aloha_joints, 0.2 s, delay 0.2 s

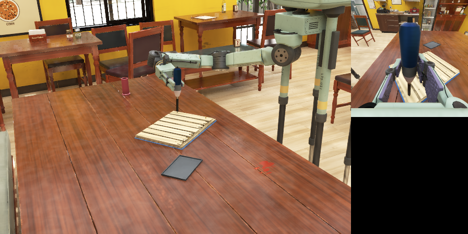R joints 64 75 -70 64 -38 101 -82, 749 -125 163, -7 95 -30, 100 7 1, 37. Torso joints 603. Base. Camera 1398 1373 690, -36 -85 -39, -91 41 -5
[1.110, 1.314, -1.221, 1.118, -0.661, 1.765, -1.438, 0.31, 0.603, 0.000, 0.000, 0.000]

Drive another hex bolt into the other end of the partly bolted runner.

[1.090, 1.287, -1.201, 1.030, -0.619, 1.816, -1.470, 0.16, 0.603, 0.000, 0.000, 0.000]
